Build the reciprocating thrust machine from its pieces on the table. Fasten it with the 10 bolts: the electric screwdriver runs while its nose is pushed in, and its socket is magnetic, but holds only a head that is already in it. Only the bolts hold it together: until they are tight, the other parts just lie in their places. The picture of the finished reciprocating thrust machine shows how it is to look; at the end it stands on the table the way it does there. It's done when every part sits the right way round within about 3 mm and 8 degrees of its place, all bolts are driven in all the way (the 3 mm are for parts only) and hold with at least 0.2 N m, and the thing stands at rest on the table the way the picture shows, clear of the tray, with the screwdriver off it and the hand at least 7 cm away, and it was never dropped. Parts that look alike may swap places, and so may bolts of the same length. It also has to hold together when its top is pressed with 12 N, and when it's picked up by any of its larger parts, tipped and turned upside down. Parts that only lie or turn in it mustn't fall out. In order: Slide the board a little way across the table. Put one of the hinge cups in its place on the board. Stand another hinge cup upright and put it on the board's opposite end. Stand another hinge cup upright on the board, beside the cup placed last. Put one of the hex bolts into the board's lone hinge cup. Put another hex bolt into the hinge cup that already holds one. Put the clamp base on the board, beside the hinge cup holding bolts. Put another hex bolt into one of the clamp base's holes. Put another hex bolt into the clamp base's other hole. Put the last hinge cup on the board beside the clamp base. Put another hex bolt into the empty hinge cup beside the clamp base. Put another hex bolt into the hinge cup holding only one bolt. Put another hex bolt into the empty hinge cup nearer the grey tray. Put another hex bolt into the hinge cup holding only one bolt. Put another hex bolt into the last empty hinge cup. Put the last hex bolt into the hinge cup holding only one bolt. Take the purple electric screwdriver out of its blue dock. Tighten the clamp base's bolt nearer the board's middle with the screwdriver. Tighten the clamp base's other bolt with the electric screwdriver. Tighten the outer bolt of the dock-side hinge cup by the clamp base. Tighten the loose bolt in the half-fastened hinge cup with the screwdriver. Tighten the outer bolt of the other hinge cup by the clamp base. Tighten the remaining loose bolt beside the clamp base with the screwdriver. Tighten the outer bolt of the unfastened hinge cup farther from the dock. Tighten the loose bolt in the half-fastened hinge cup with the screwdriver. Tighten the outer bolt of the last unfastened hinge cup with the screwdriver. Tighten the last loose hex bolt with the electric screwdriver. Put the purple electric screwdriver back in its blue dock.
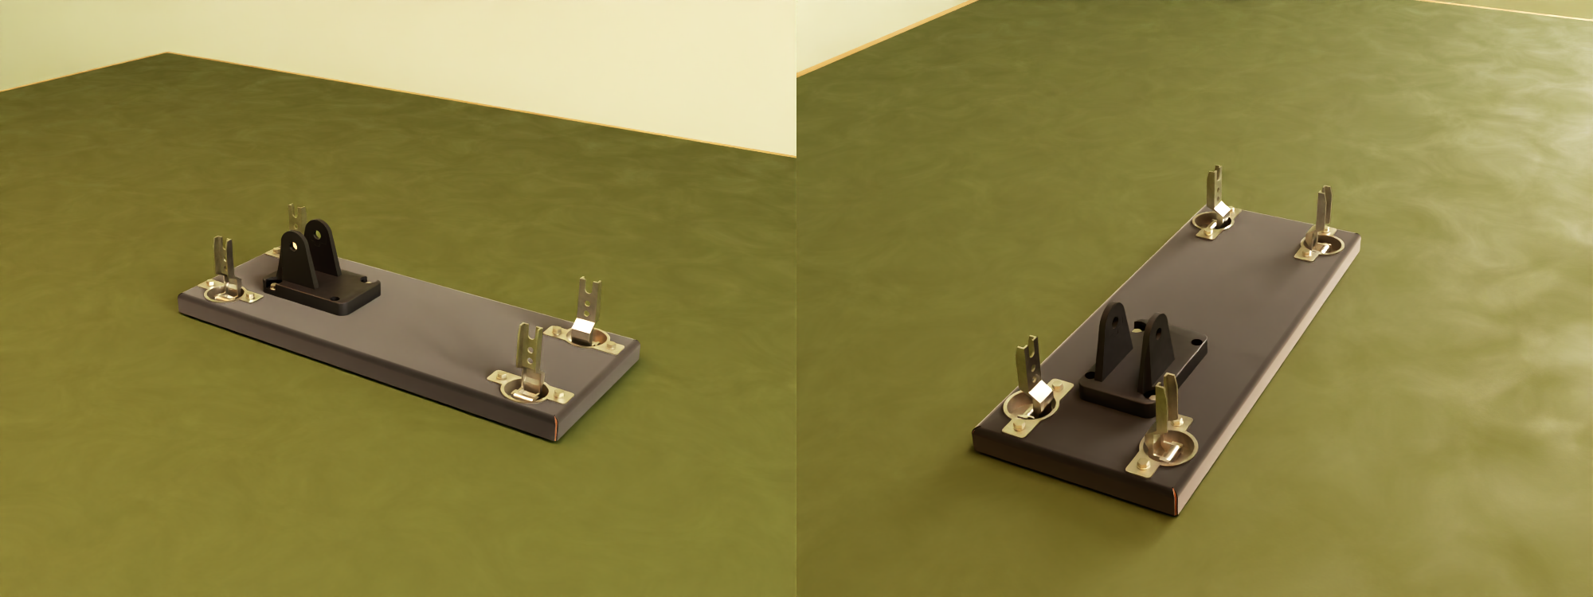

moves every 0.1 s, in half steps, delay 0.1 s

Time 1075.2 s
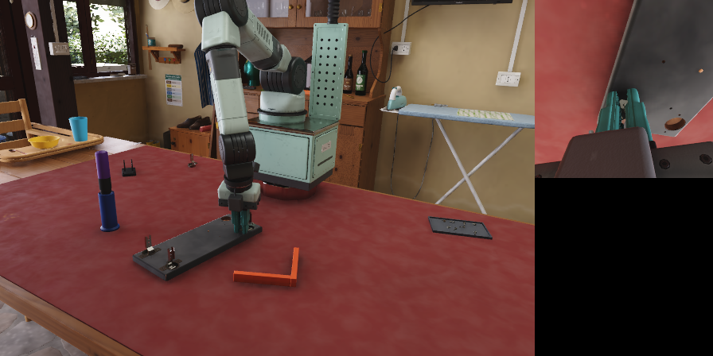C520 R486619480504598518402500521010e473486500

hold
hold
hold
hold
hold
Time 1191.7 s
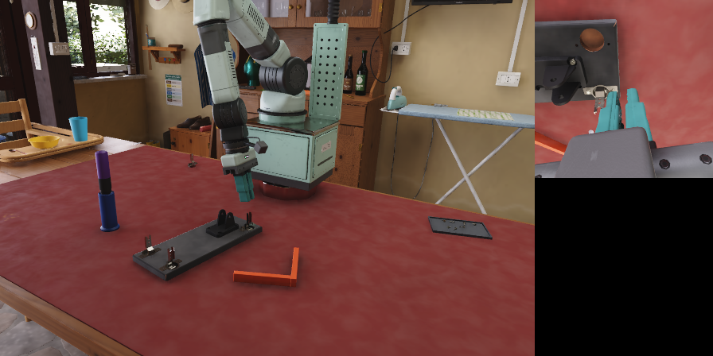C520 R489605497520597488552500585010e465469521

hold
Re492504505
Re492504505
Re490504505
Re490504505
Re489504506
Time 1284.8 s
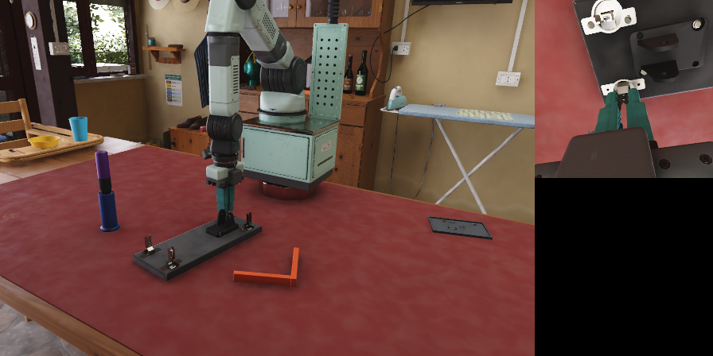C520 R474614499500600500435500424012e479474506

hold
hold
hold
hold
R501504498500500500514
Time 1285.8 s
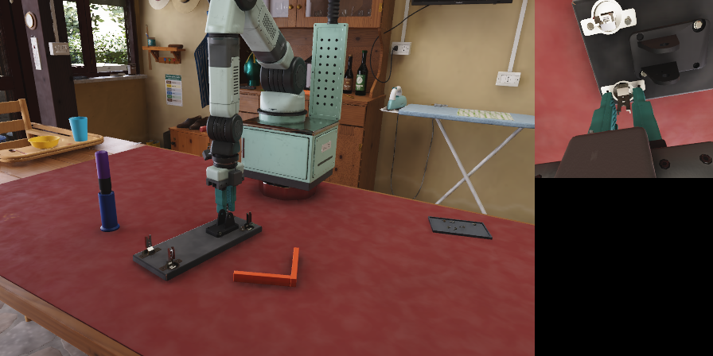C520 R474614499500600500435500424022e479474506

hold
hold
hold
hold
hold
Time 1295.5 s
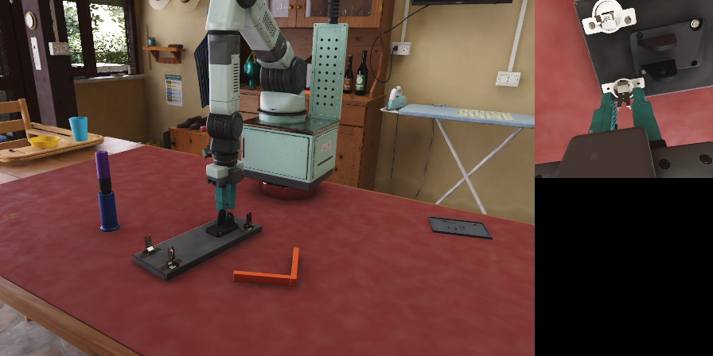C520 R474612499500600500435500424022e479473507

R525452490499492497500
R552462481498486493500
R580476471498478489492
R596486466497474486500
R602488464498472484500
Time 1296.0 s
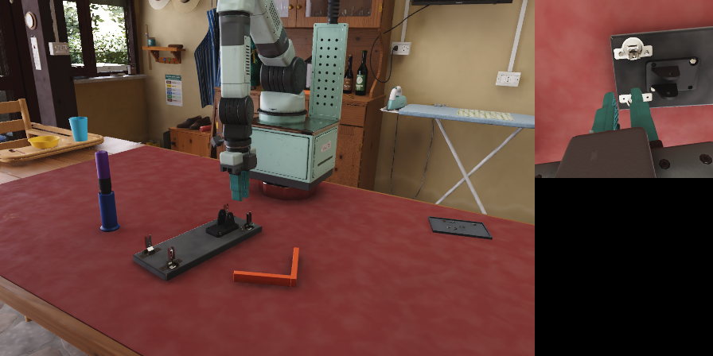C520 R490602493507600499448503415014e485464512

R602488462498472484500e521500489
R604488463498472484500
R605490465498472484500
R604490469500472483500
R602492473500472483500
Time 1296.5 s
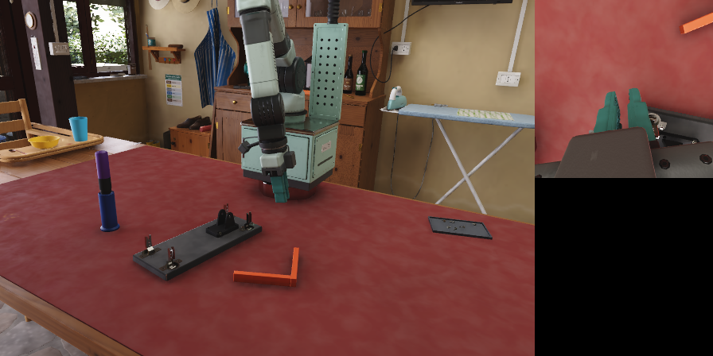C520 R515599485520598501470507405014e490465509

R603492477500472483500
R605494482502470484500
R606496487504472484500
R608500492503474482500
R609502495500476478500
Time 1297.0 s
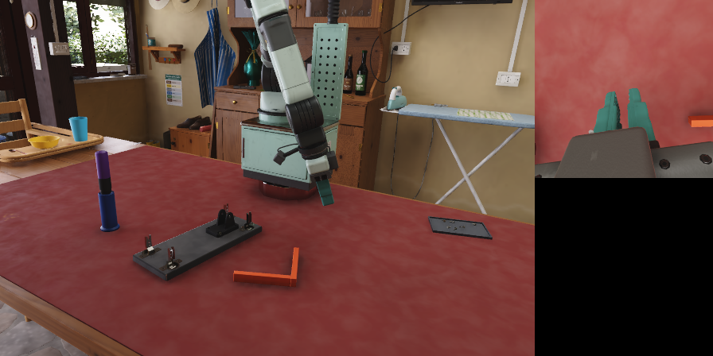C520 R546598479535593511500512401014e495472501

R611504500498478478500
R607504505498480478500
R609506512498480478500e519546467
R605506517498480478500
R608508520499480476500
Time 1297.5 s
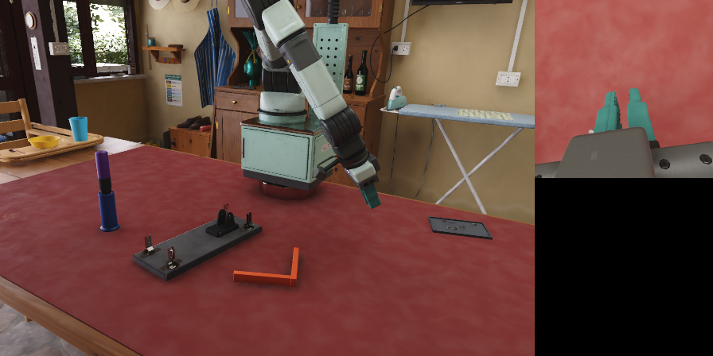C520 R572599481548586517519508402014e499482493

R605510521500482477500
R604512525502482479500
R603512528503482480500
R606512530504482478500
R603510527504482478500
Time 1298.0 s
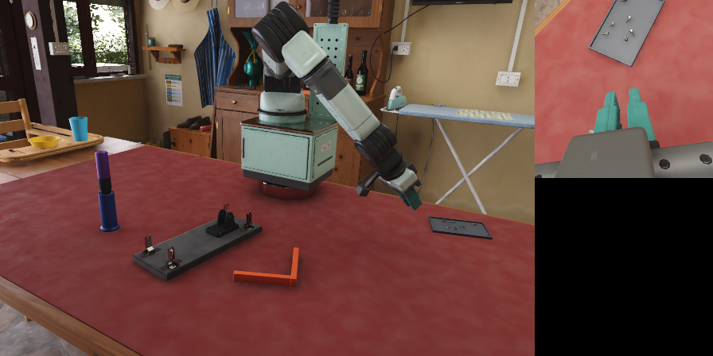C520 R601602488561574528538504407014e507499484

R597512526506482479500
R593514527505482481500
R571522521503486486500
R552528516504492491500e540552496
R532530510502496494500
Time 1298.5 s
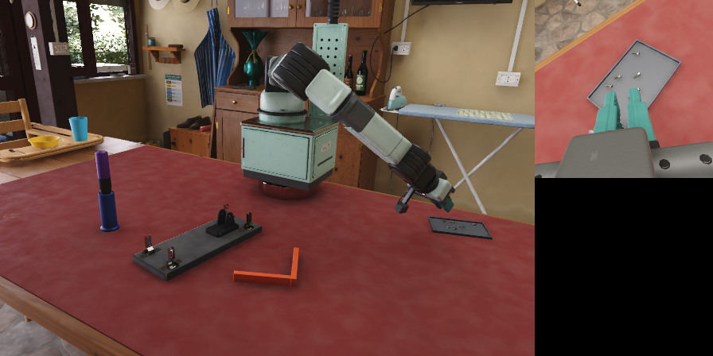C520 R624606494566563541552501414014e519519480

R518528509
R509520505
R506514502
R502508501
R500506500
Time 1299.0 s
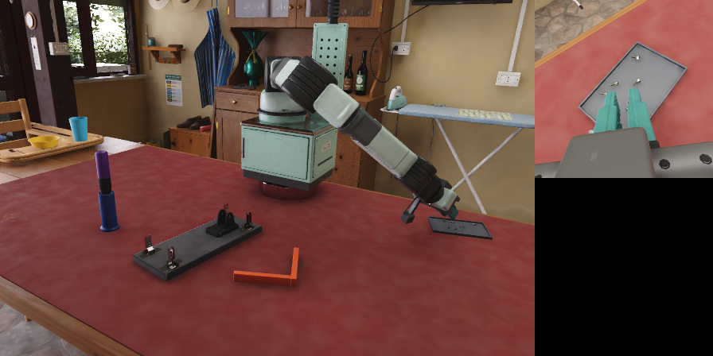C520 R628612495567561542553501415014e524527479

hold
hold
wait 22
R502504501
R503516503
R507530505
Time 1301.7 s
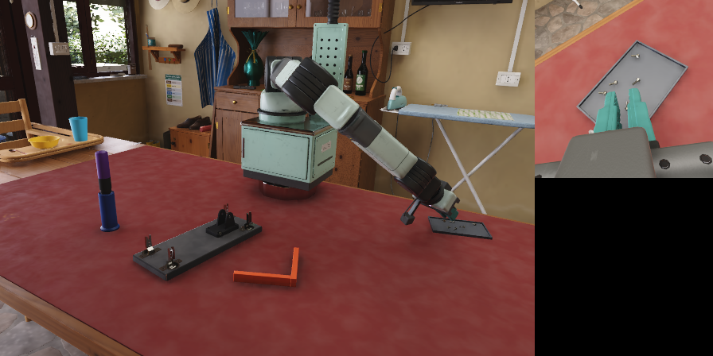C520 R628613496567561542553501415014e524527479

R507532505
R505526504
R504516501
R504512501
hold
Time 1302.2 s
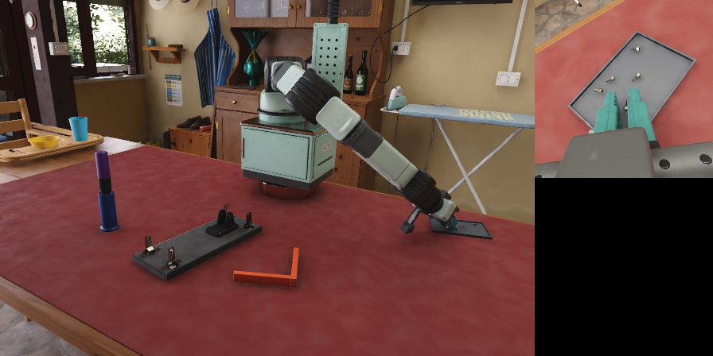C520 R629619497567561542553501415014e526533480

R502504501
hold
hold
hold
hold
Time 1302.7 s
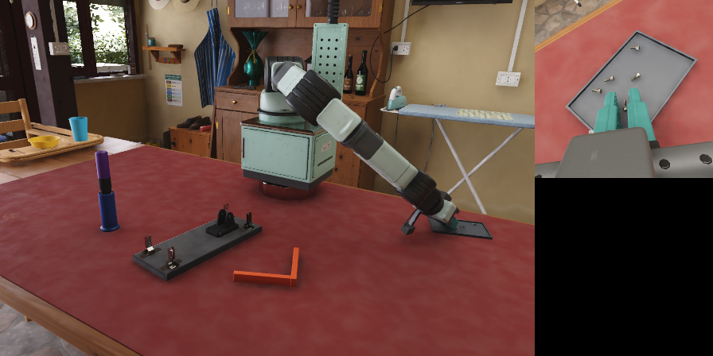C520 R629620497567561542553501415014e526534480

hold
hold
hold
hold
hold
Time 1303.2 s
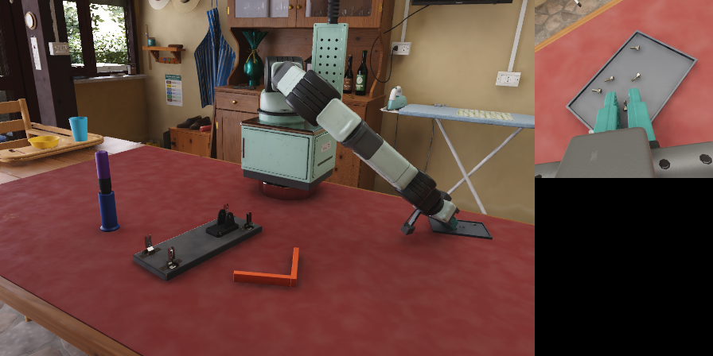C520 R629620497567561542553501415014e526534480

hold
hold
hold
hold
hold
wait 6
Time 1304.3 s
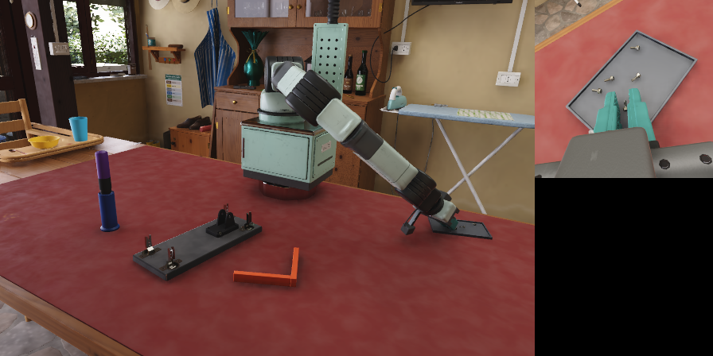C520 R629620497567561542553501415014e526534480

R500500500500500500486
hold
hold
hold
hold
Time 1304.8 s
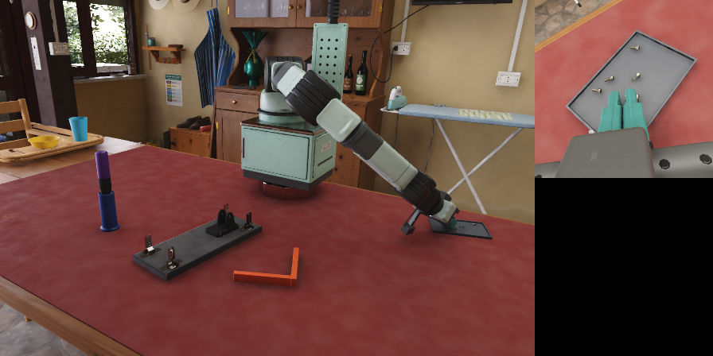C520 R629620497567561542553501415006e526534480

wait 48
R494484498
R488466493
R473454492499498502500
R455450496498498506500
R425462499494496510500
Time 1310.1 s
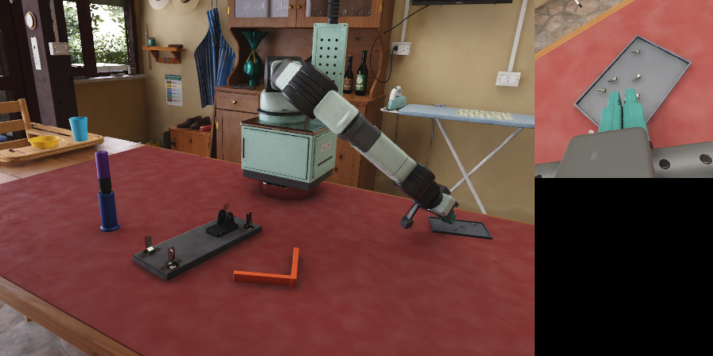C520 R627614496567562542553501415006e523528479

R404482504491494514500
R395492507490494515500
R390494507489492517500
R390494507489492517500
R392494508489492517500
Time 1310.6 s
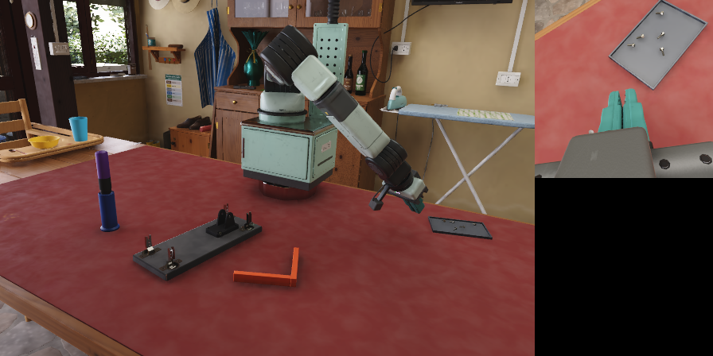C520 R602608497557573539556500417006e511509481

R390494507488494519500
R391494505489494517500
R391496505487494517500
R390496507487492517500
R395494507487492517500e485440535
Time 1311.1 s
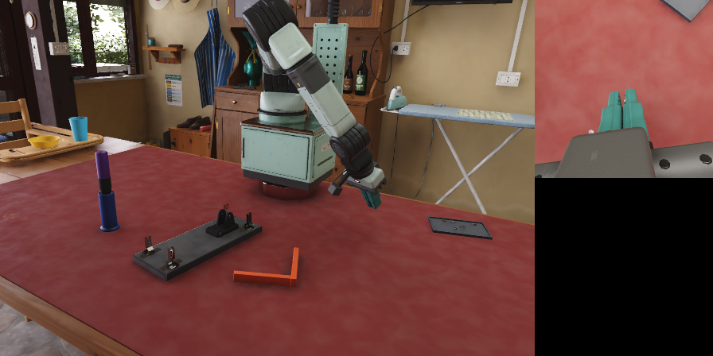C520 R570607499542585532561500421006e499489490

R391494505487494517500
R393494506487494517500
R395494505487494517500
R393494506487494517500
R393494504487494517500
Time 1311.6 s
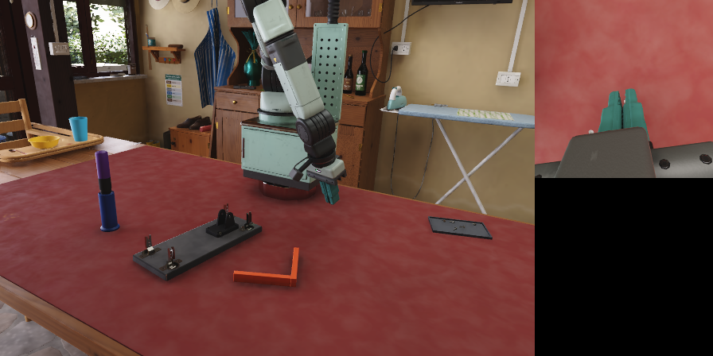C520 R544605500528593524565500424006e495477497

R391494505487494517500
R393494504486494514500
R393494506486494514500
R393492506485494516500
R393492504485494516500
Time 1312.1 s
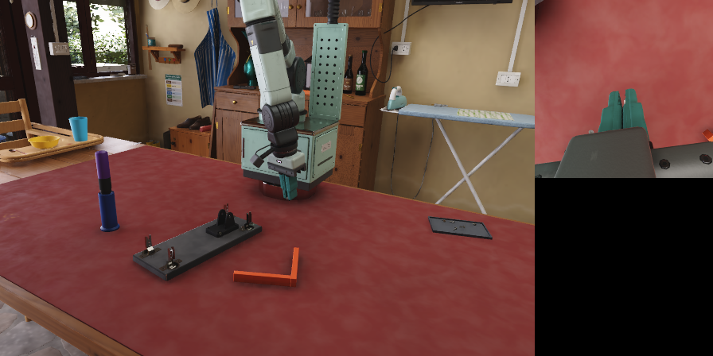C520 R512603502513598512570499428006e490466509

R393492504485494516500
R400494505488494515500
R404496504488494515500
R422504502489496511500
R446514501490496509500
